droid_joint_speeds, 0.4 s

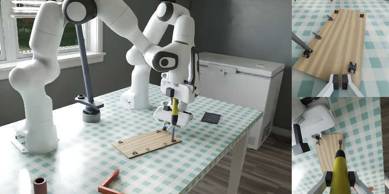R joints 22 20 24 115 -10 47 -19, 487 63 199, 0 1 -100, 94 -34 0, 29. L joints -10 27 29 146 98 37 9, 403 134 27, 0 -78 -63, -100 0 0, 6. Camera 1085 -1031 635, -55 78 -31, 81 59 5

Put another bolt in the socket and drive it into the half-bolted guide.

[0.00, 0.01, 0.00, 0.00, -0.01, -0.02, 0.00, 1.00, 0.00, 0.00, 0.00, 0.00, 0.00, 0.00, 0.00, 0.90]
